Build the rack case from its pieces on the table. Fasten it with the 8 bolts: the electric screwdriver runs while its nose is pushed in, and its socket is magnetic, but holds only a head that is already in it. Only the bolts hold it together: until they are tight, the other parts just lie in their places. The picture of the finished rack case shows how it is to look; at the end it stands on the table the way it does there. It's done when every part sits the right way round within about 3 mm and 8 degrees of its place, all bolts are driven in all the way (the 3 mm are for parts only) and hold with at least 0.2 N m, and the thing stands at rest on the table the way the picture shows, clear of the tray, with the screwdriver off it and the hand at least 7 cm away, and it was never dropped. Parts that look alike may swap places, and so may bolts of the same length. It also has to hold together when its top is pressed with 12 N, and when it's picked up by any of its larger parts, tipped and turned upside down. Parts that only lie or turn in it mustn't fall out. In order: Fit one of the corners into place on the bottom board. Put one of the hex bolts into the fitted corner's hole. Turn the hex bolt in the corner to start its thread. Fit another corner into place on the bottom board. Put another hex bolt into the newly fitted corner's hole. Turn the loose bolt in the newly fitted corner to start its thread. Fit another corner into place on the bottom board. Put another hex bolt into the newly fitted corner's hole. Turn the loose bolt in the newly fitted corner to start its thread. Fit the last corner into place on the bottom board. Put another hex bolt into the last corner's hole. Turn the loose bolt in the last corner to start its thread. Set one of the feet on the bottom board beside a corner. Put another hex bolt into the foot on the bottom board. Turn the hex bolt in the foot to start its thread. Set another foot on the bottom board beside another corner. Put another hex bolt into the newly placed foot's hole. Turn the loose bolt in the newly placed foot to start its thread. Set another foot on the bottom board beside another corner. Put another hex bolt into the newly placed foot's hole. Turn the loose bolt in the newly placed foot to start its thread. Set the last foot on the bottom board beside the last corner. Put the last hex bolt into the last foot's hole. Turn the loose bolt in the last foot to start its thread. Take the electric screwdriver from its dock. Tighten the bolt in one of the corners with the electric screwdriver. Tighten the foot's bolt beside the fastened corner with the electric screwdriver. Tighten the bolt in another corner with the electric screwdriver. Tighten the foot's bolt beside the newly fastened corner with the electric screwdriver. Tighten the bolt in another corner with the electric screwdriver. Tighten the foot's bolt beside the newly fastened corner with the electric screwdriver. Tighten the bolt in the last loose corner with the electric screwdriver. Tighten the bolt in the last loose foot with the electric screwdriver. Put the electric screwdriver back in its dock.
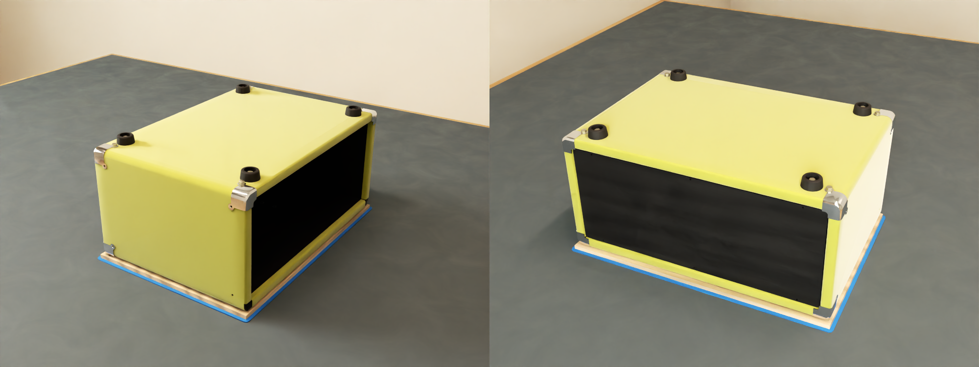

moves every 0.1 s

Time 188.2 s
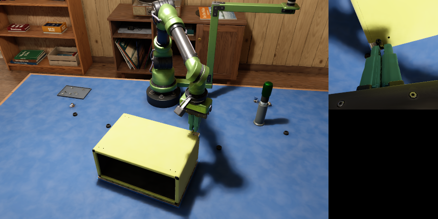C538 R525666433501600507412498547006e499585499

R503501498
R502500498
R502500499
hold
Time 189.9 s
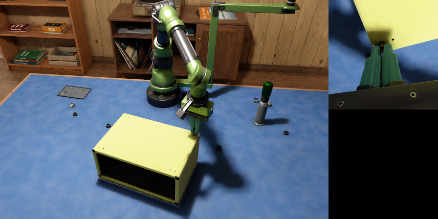C538 R526668433501600507412498547006e500586498

R500500500500500499500
R500501499499500498500
R499503499
R500504500
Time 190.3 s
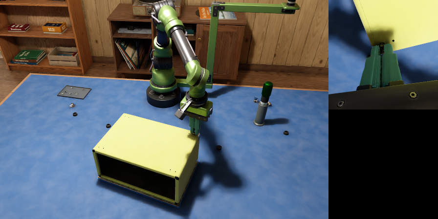C538 R526669432503600506412500547006e499586498

R500502500
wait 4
R501501499
R501501500
hold
R502501501
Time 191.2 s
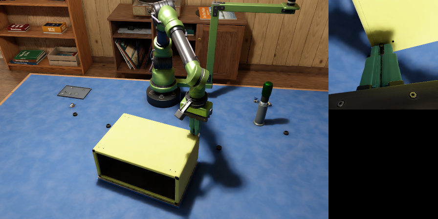C538 R526669433503600506412499547006e499586498

hold
R501501502
hold
R500501502
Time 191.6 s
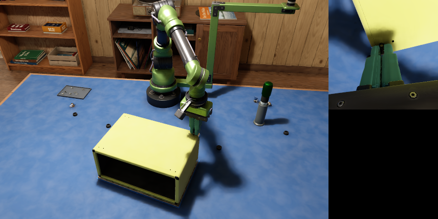C538 R526669433503600505412500547006e499586499

hold
R499501501
hold
hold
R499501500
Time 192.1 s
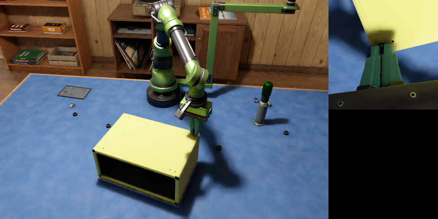C538 R526669433503600505412500547006e499586499

hold
R500501501
hold
hold
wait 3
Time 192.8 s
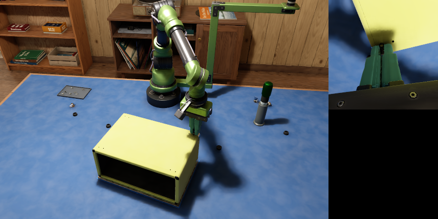C538 R526669433503600506412500547006e499586499

hold
R500501501500494500500
R499501502500482500500
R499501501501488500500
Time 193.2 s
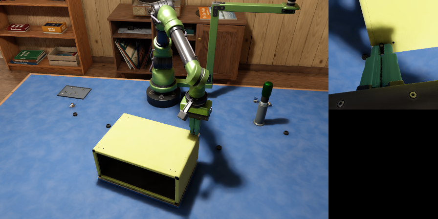C538 R526669433502600506406500534006e499586499

R502501500501516500500
R504501499501540500500
R504501498500549499500
R503501497500550499500
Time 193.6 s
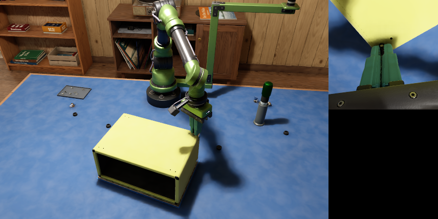C538 R527669432506600503439501579006e500586499

R503501497501550500500
R502501496501550500500
R501501496501550500500
R500501496501550499500
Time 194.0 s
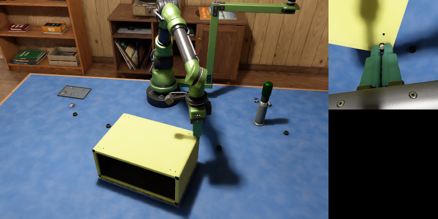C538 R528669430507600499508500600006e503585501

R499501496501550499500
R498501496501551500500
R497501496501551500500
R497501497500550500500
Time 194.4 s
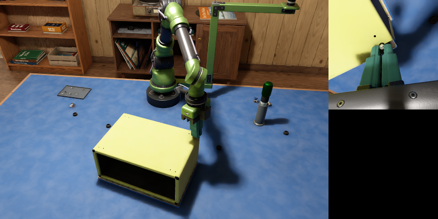C538 R527669428505600495574500567006e506585502

R496501498500550500500
R496501499501550500500
R495501499501550500500
R495501500501550500500
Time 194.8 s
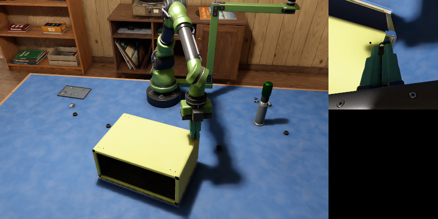C538 R525669427500600493600500500006e509584503

R495501501500550500500
R495501502500550500500
R496501503501550500500
R496501503501550500500
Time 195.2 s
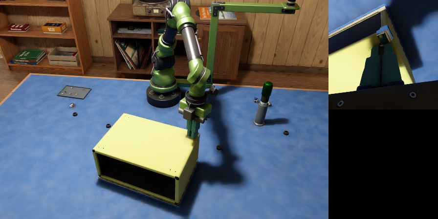C538 R523669428496600494573499432006e512585504

R497501504501550500500
R498501504501550500500
R498501504501550500500
R499501504500549500500
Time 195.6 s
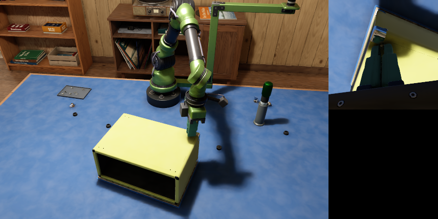C538 R522669430494600499507500400006e516586503

R500501505500549500500
R501501505500550500500
R502501504501550500500
R503501504501549500500e514505499
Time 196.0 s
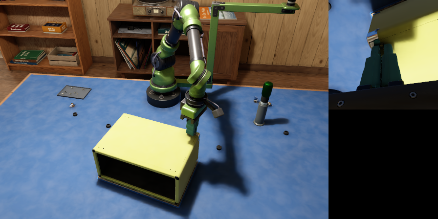C538 R522669432495600504437500422006e520587503

R503501503501549500500
R504501503500549500500
R504501502500550500500
R505501501501550500500
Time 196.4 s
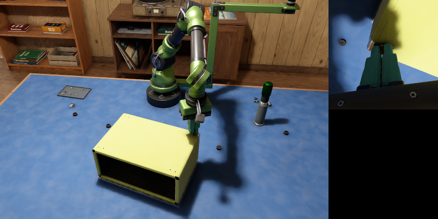C538 R524669433499600506401500485006e525589504

R504501500501549500500
R503501500501540500500
R502501500500521500500
R500500500
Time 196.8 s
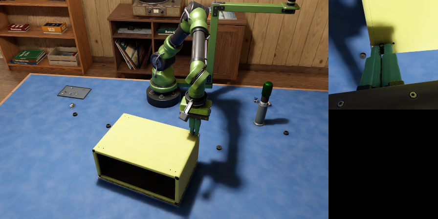C538 R526669433502600506405500531006e529590504

R500498500
R500497500
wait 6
R500498500
R500499500500499500514
R500499500500499500506
hold
hold
hold
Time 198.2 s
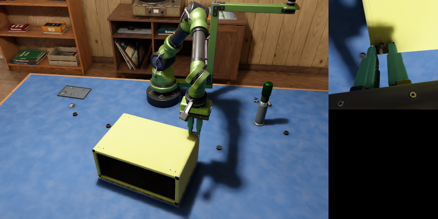C538 R526669433502600506405500531020e529590504

hold
hold
hold
R500501500500497500500
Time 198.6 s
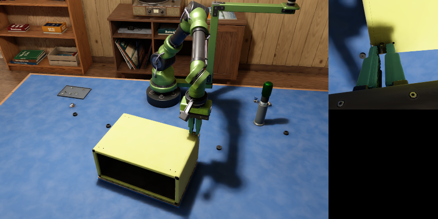C538 R526669433502600506405500530012e529590504

R498500500500479500500
R496500500500460500500
R496500500500451500500
R496500499500450501500
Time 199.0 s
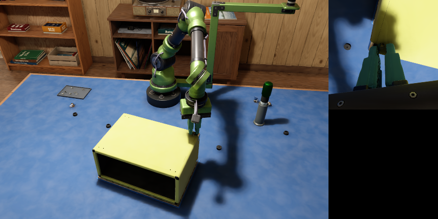C538 R524669433499600507402500481012e525589503

R496500498500450501500
R496500497499450500500
R496500497500450500500
R497499496500449500500
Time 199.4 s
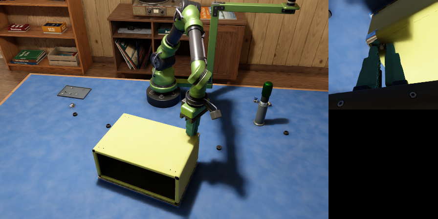C538 R522669432494600504442500419012e521587503

R498499496500449500500
R499500496500450500500
R501500496500450500500
R501500495500450500500
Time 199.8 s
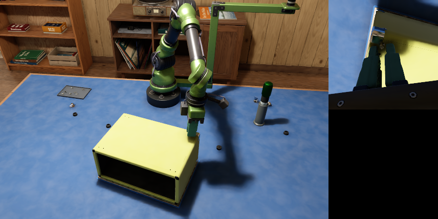C538 R522669430493600499514500401012e517586503

R501500495500450500500
R502500496500450500500
R503500497499449500500
R503500498499449500500
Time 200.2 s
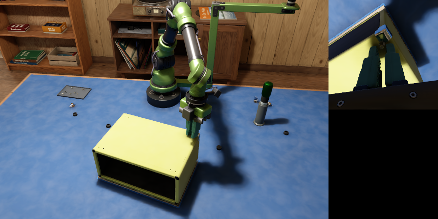C538 R523669428496600494578500438012e512585503

R504500499500450500500
R504500499500450500500
R505500500500450500500
R505500501500449500500
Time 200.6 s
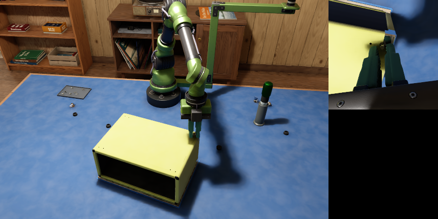C538 R525669427501600493600500509012e508584503

R505500502500449500500
R504499502499453500488
R502499501499471500500
R500500500500490500500
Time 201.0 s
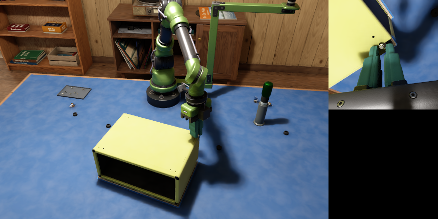C538 R527668428505600494575500566006e505584502

hold
R500501500500503500500
R498501500500521500500
R497501499501540500500
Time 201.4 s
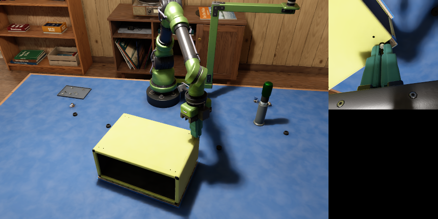C538 R526668428504600494582500557005e506584503

R496501499501549500500
R495501500501551500500
R495501500501551500500
R495501501501551500500
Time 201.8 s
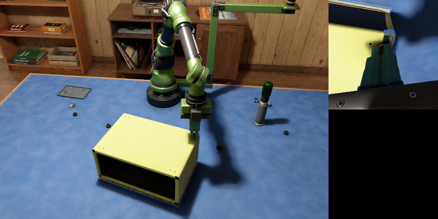C538 R524668427500600493599499486005e509584503

R496501502500551500500e513502502
R496501503500550500500
R497501504501550500500
R497501504501551500500
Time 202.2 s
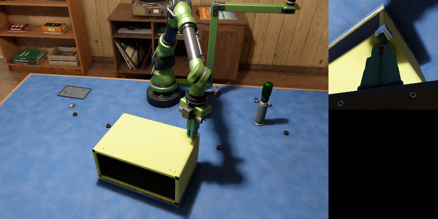C538 R522668428495600495562499421005e514585504

R498501505501551500500
R499501505501550500500
R500501505501550500500
R501501505500550500500
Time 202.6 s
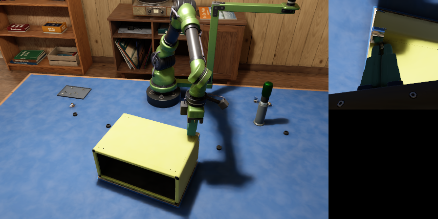C538 R522668430493600501490500400005e518586503

R502501505500550500500
R502501504501551500500
R503501503501551500500
R504501503500550500500
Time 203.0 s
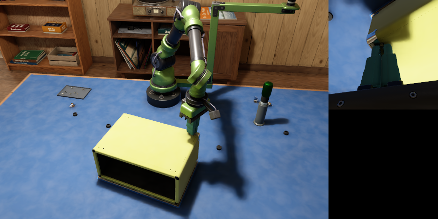C538 R523668432495600505424500435005e522588503

R504501502500550500500
R505501502501550500500
R505500501501550500500
R505500500500547500500
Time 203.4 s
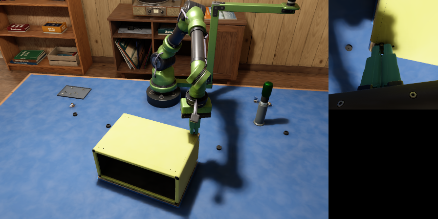C538 R525668433500600507400500505005e526589503

R503500500500530500500
hold
R500499500
R500497500
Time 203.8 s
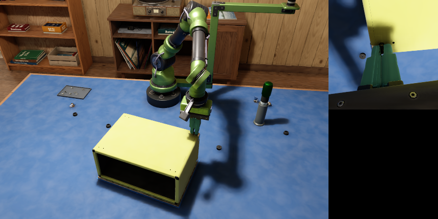C538 R526668433501600506405499531005e528590504

hold
hold
hold
hold
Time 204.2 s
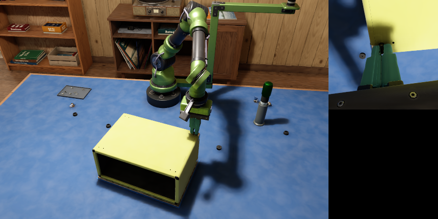C538 R526668433501600506405499531005e528590504

hold
hold
R500499500
R500500500500500500514
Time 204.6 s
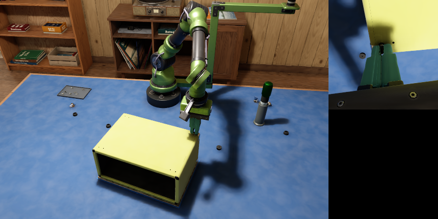C538 R526668433501600506405499531005e528590504

R500500500500500500507
hold
hold
hold
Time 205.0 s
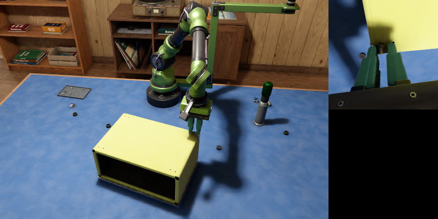C538 R526668433501600506405499531018e528590504

hold
hold
R500498500
R500495500
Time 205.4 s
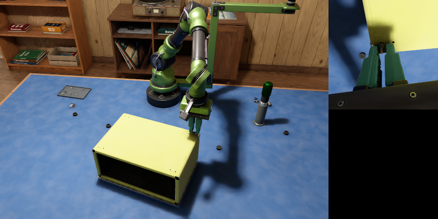C538 R526668433501600506405499531012e528590504

R500493500
R500491500500500500508
R501488500
R503487501
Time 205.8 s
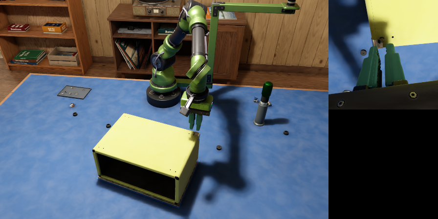C538 R526663433501600506405499531012e527589505

R502492501
hold
R500500500
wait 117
R500499501500499500500
R502498502501496501500
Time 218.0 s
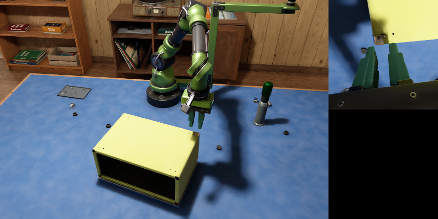C538 R526662433501600506405499530020e527589505

R505497505503489502500
R508498510506480503500
R512502515509470504500
R515506519512462504511e501503495
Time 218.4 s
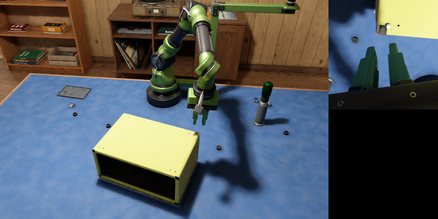C538 R530661437494599514400494501020e527589505

R516509523514457503500
R516510525515456502500e500503495
R516509526517455501500
R514507526518455499500
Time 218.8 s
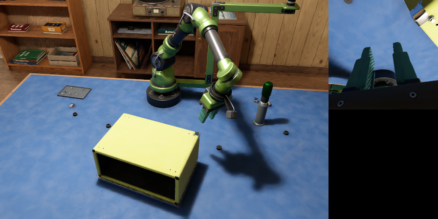C538 R537665447477593527421498439031e528591503

R515507526519455498500
R515506526519456497500
R515504527521457495500e501501499
R514502528522457494500
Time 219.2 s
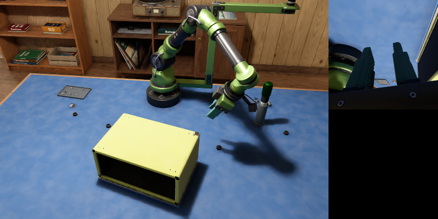C538 R544668459461586533476525406031e530592503

R514500528522458493500
R514499528522458492500
R513497528523458492500
R514496528523459491500e498497503
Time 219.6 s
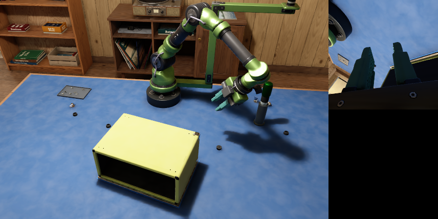C538 R550667471449580532538554425031e531591506

R515494528524459490500e494497500
R515492528524459490500
R517490529524460489500
R519489529524460488500
